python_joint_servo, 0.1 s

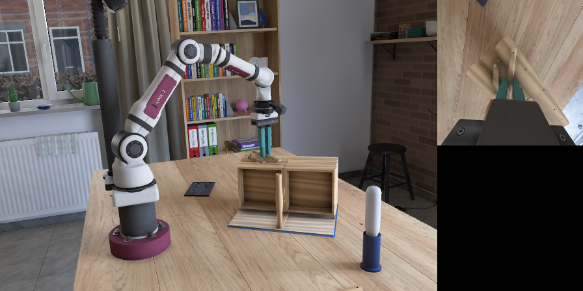R joints -15 32 84 -21 75 -109, 434 120 190, 0 0 -100, 97 23 0, 11. Camera -18 -1036 523, 24 94 -23, 96 -26 -6
arm.servo_j([-0.270, 0.559, 1.464, -0.367, 1.314, -1.904])
arm.gripper.move(0.011)

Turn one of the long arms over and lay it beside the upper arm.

arm.servo_j([-0.272, 0.563, 1.477, -0.360, 1.293, -1.894])
arm.gripper.move(0.000)
